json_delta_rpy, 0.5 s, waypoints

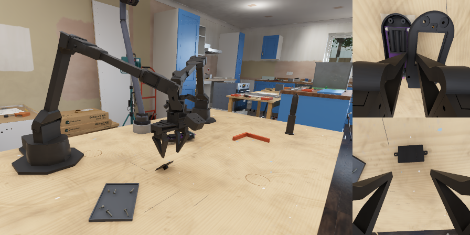R 421 -226 75, 0 0 -100, 4 100 0, 66. L 204 35 82, -1 1 -100, -93 37 1, 16. Camera 836 -689 337, -64 74 -23, 75 66 4

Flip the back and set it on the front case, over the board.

{"right": {"position": {"x": -0.2, "y": 0.6, "z": -0.4}, "rotation": {"roll": 0.2, "pitch": 0.0, "yaw": -0.1}, "grip": 0.99}, "left": {"position": {"x": 0.1, "y": 0.9, "z": -4.4}, "rotation": {"roll": 0.2, "pitch": -0.2, "yaw": 0.1}, "grip": 0.16}}
